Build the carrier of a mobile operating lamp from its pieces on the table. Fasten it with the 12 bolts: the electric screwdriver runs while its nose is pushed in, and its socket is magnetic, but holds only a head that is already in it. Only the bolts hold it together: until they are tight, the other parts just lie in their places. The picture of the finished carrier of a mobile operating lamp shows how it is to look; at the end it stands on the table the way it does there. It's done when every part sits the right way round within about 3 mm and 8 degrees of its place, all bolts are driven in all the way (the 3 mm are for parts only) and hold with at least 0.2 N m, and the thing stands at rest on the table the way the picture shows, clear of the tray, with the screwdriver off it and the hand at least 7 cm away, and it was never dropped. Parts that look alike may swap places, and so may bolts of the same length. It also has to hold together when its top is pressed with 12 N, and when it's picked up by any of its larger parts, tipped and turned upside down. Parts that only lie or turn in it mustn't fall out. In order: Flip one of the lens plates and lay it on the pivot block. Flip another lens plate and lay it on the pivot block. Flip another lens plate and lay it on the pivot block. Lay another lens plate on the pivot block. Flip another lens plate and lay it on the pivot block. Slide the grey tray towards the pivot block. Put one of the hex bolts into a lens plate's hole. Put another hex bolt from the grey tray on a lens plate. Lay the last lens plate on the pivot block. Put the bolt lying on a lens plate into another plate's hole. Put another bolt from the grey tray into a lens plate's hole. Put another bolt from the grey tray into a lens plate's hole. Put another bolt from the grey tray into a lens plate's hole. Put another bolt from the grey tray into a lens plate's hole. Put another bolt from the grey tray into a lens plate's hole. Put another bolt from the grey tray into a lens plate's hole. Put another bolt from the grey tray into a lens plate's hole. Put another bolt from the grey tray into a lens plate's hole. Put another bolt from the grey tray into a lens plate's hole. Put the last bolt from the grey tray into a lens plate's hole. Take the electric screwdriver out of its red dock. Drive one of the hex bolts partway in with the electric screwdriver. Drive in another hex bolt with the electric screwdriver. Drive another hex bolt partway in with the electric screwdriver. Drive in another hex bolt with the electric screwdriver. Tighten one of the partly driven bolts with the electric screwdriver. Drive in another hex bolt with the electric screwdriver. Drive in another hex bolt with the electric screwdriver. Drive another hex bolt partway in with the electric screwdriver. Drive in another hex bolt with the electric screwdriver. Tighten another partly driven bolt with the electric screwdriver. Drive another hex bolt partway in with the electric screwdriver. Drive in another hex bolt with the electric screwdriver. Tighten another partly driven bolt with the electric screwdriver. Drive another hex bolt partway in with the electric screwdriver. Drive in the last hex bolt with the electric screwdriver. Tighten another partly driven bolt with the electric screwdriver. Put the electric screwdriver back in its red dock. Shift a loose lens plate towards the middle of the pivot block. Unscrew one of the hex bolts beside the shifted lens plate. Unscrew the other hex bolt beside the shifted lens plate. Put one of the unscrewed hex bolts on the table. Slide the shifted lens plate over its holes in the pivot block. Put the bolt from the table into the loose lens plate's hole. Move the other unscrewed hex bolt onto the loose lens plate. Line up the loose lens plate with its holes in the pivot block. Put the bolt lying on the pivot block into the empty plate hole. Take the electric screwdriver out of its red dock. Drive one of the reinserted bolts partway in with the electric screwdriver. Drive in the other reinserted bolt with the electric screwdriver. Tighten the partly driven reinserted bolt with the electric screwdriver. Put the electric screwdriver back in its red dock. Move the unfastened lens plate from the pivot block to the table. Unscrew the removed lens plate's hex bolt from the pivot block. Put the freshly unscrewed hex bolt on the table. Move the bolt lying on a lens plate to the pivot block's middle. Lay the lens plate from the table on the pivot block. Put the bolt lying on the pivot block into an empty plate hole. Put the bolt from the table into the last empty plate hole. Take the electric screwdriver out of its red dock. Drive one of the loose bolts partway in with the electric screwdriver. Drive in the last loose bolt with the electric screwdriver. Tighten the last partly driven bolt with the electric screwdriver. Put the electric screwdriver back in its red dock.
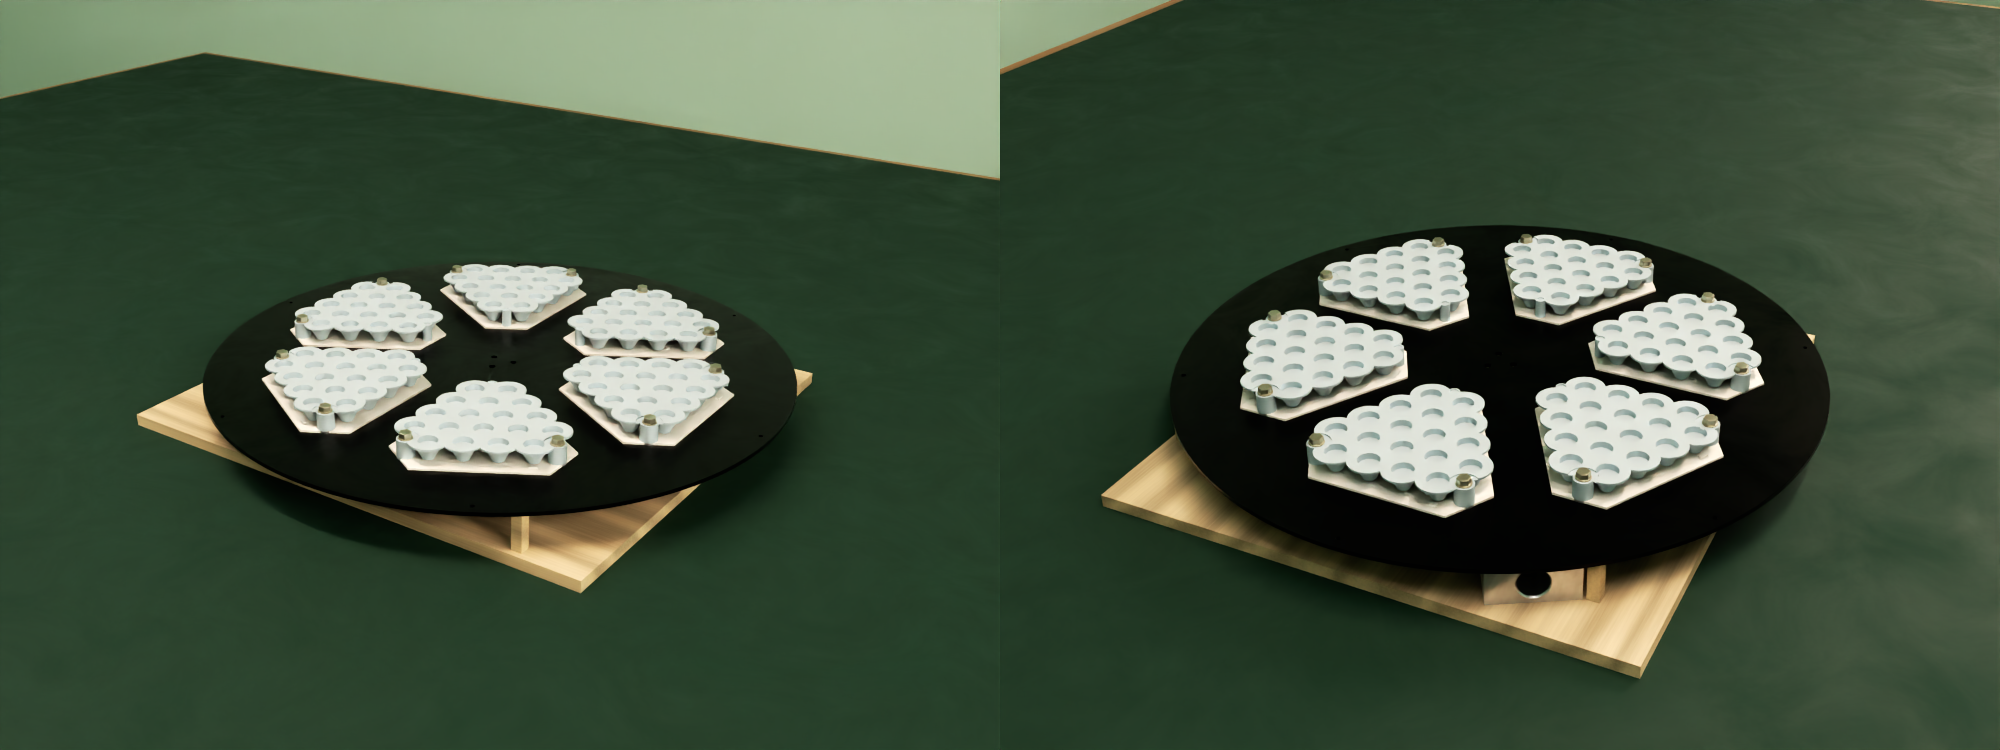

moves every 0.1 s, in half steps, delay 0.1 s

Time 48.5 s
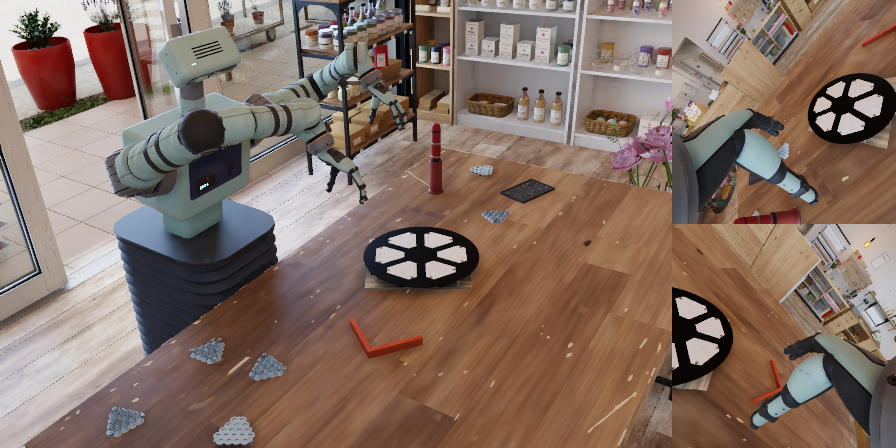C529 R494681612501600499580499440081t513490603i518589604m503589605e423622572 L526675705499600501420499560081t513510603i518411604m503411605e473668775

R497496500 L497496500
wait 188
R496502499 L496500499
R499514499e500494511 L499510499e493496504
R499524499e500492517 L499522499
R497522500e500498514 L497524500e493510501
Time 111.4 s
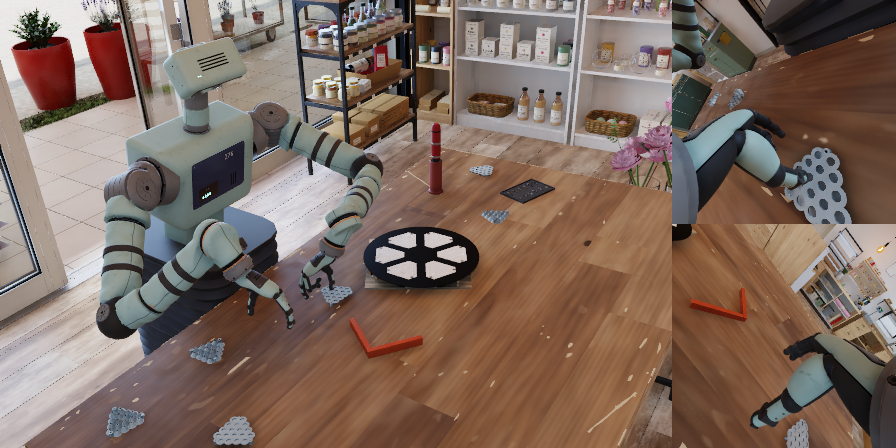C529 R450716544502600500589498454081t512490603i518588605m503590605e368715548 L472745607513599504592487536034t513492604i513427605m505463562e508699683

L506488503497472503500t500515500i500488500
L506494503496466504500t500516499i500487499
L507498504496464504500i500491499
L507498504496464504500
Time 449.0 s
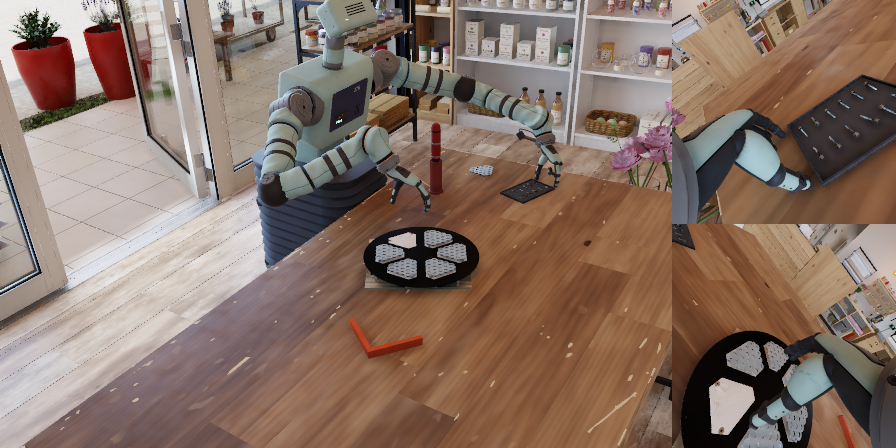C529 R535717663502600500589498454081t513490603i518589604m503589605e446698659 L658751752477596486442498582042t513498605i513424605m505463562e600694827

hold
hold
L497496500
hold
hold
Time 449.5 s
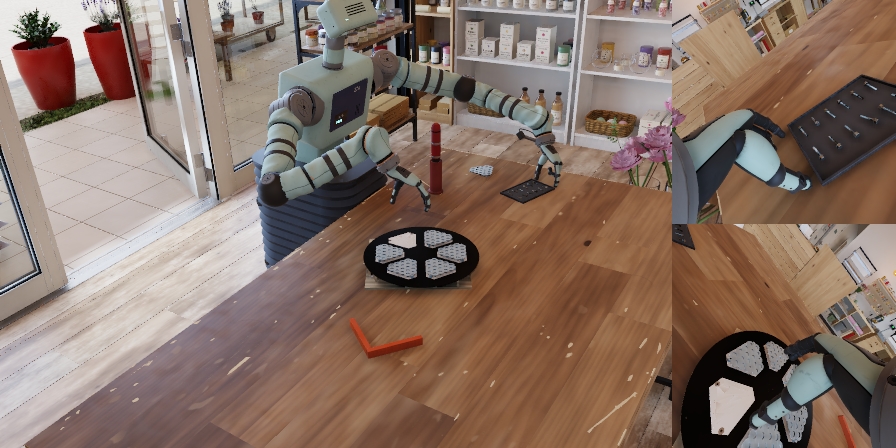C529 R536717663502600500589498454081t513490603i518589604m503589605e446698659 L657751752477596487442498582042t513498605i513423605m505463562e600694827

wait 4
L497498500
L496498499
L493498499
L493500499
L493498499
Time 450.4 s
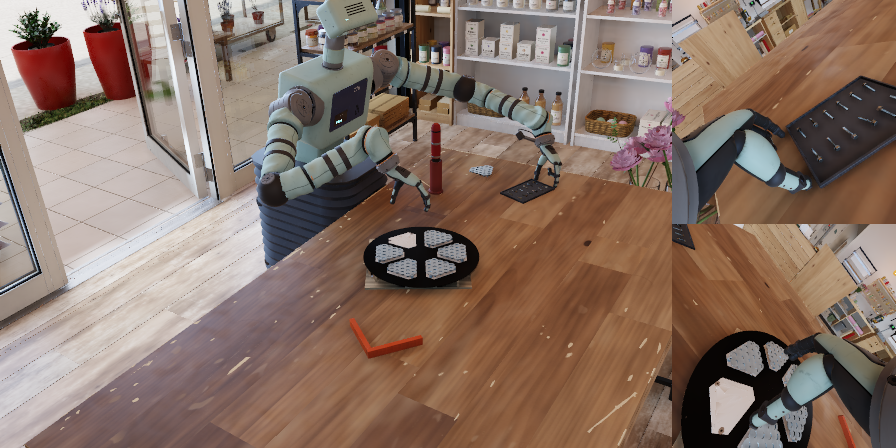C529 R535717663502600500589498454081t513490603i518589604m503589605e446698659 L657751752477596487442498582042t513498605i513423605m505463562e600694827

L492498497t500501500i500501500
L492498497t500495500i500507500m500500499
L490498496t501488500i501513500m500500497
L487498496t501484500i501517500
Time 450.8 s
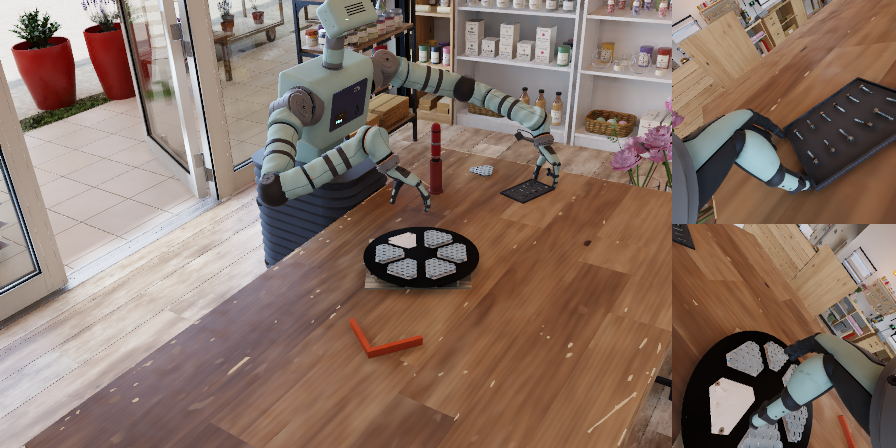C529 R536717663502600500589498454081t513490603i518589604m503589605e446699659 L656751751477597487442498582038t511496605i512427605m505463561e600694828

L487500496t502492500i501506500m500500497
L487500493t502504500i500494500m500500497
L487502490
L486502489i501493500m500500499
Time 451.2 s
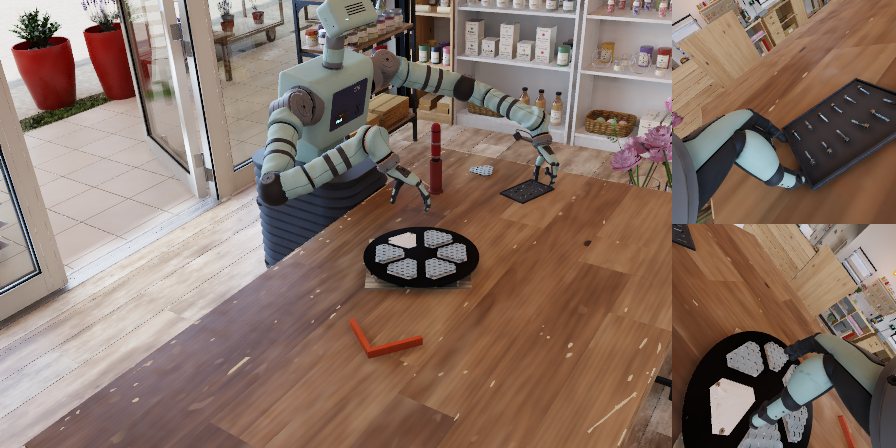C529 R536717664502600500589498454081t513490603i518589604m503589605e446699659 L654751750478597487442498582033t509492605i511430605m505463558e600694828

L485502490m500500502
L483504491
L483504491m500500503
L483504491i502497500
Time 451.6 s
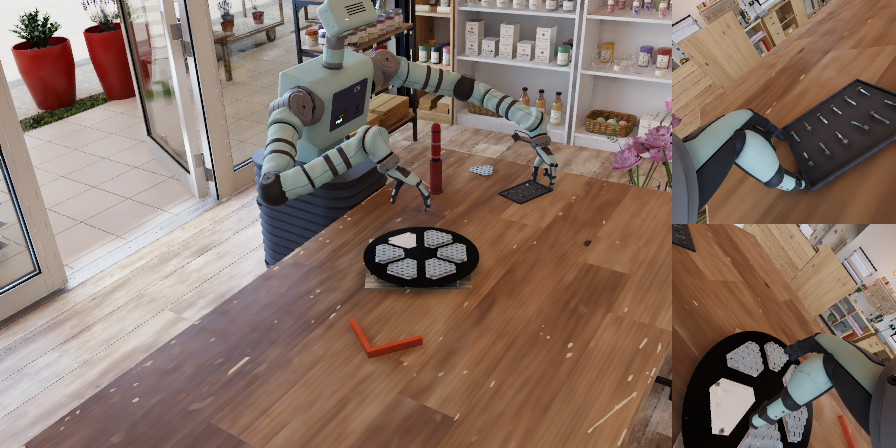C529 R536717664502600500589498454081t513490603i518589604m503589605e446699659 L653751749478597487442497582037t507495604i511427605m505463560e600694828

L483504491
L485502493
L485502493
L487502493
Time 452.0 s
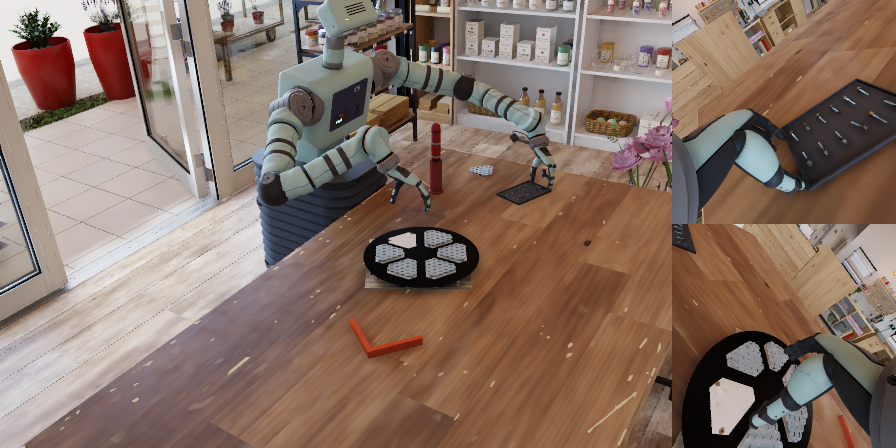C529 R536717664502600500589498454081t513490603i518589604m503589605e446699659 L651751748478597487442497582039t507496604i511425605m505463561e600694829

L487502493
hold
hold
hold
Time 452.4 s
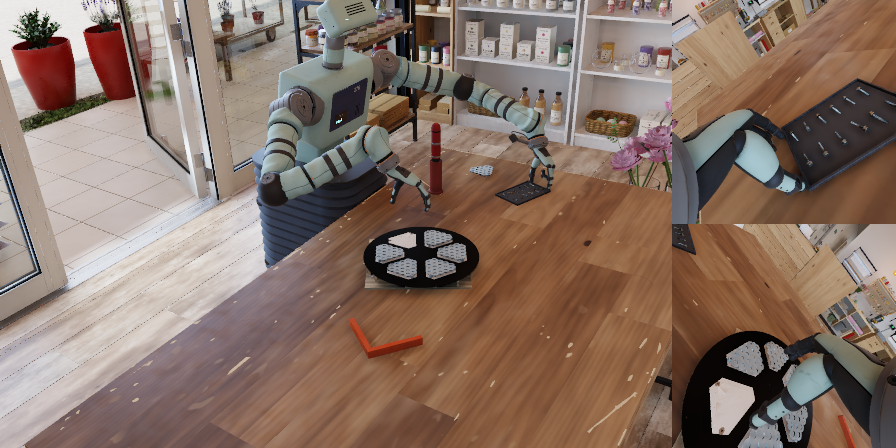C529 R536717664502600500589498454081t513490603i518589604m503589605e446699659 L650751747477597487442497582039t507496604i511425605m505463561e600694829

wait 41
L490500496
L489500494
L487500493
L485500493
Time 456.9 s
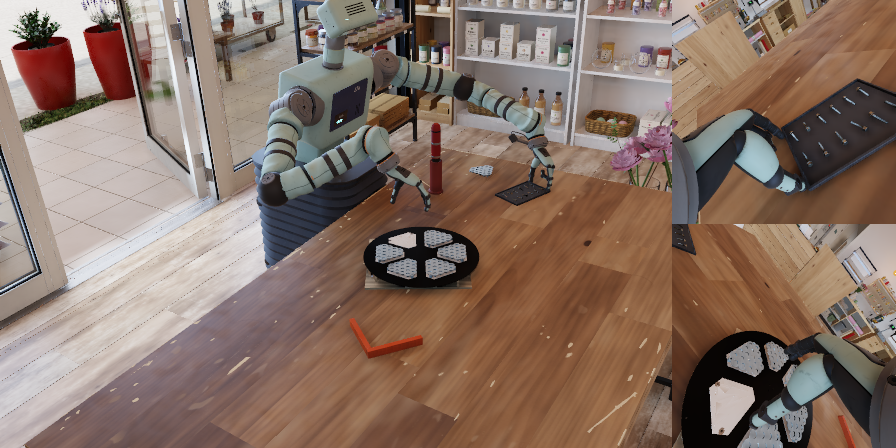C529 R536717664502600500589498454081t513490603i518589604m503589605e446699659 L650751747477597487442497582040t507496604i511425605m505463561e600694829

L482500490500498500500
L479500487
L475500483
L472500483499498501500
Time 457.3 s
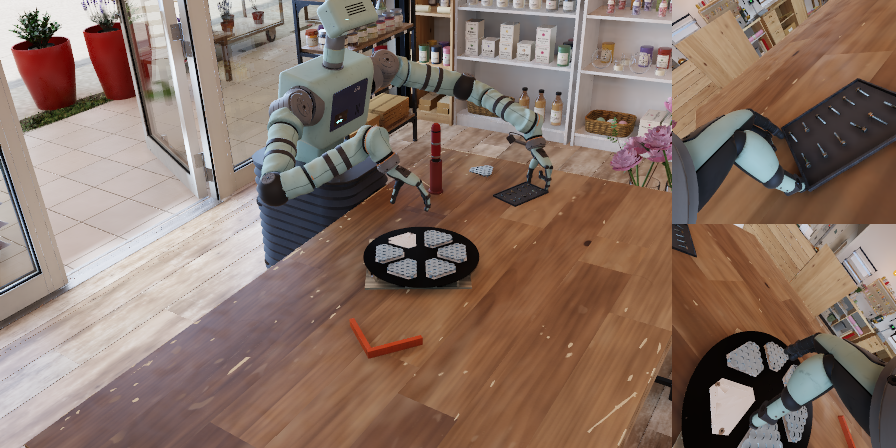C529 R536717664502600499589498454081t513490603i518589604m503589605e446698659 L648751746478597488441497581040t506497604i511424605m505463561e600693830

L470500481
L469500480499498501500
L469500480
L469500480499498501500
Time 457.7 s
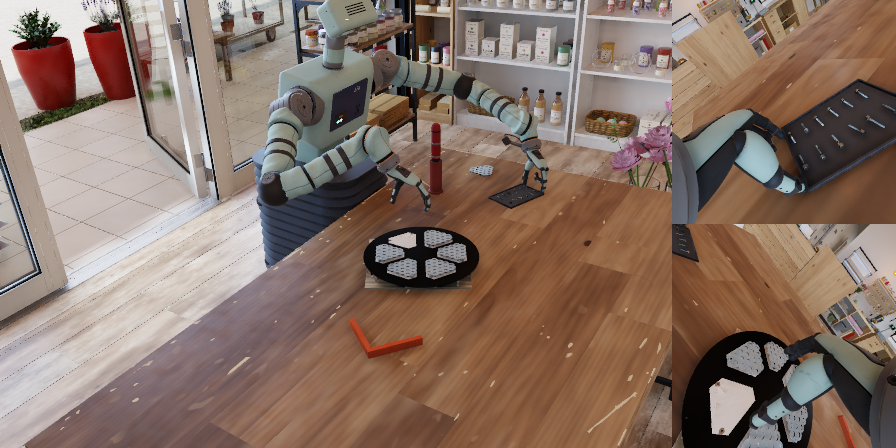C529 R536717664502600499589498454081t513490603i518589604m503589605e446698659 L643751742478597487440497580041t506497604i511424605m505463561e601693830

L468500478
L468500478499498499500
L469500480
L469500480499498501500
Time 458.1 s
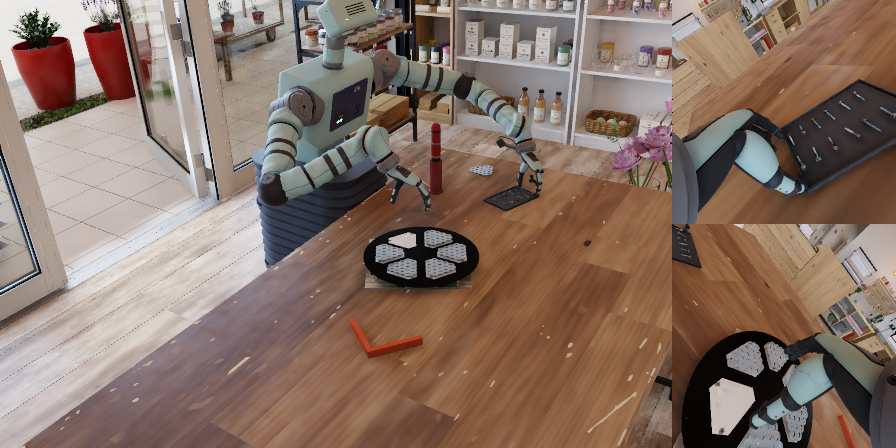C529 R536717664502600500589498454081t513490603i518589604m503589605e446698659 L638751739479597487439498579041t505497604i511424605m505463561e601693829

L468500478
L466498480499498501500
L468498481
L469500480497498500500
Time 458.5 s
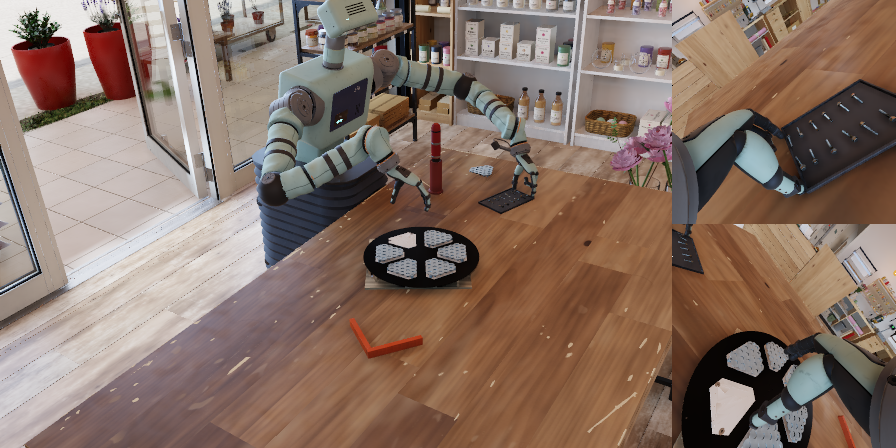C529 R536717664502600500589498454081t513490603i518589604m503589605e446699659 L633751736478597486438497578041t505498604i511424605m505463561e601693828

L472500480
L473500481499498501500
L475498483
L478500486
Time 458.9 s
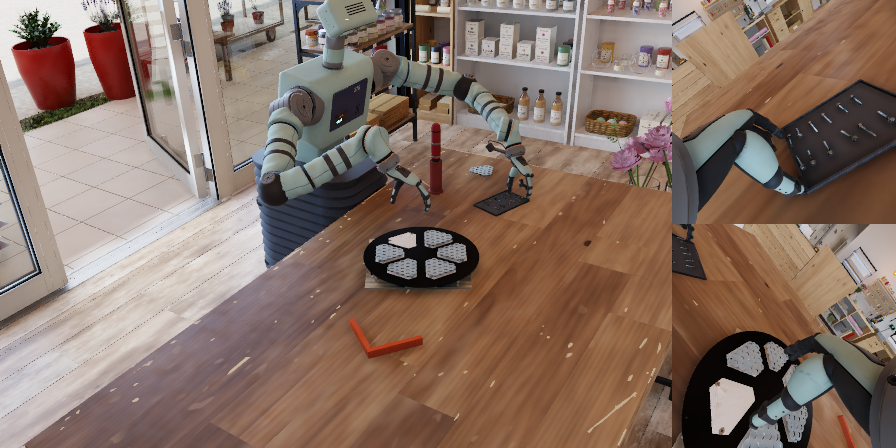C529 R536717664502600499589498454081t513490603i518589604m503589605e446699659 L629751733478597486437497577042t505498604i511424605m505463561e601693827

L482500490499498499500
L487500493
L489500494
L490500496499500501500
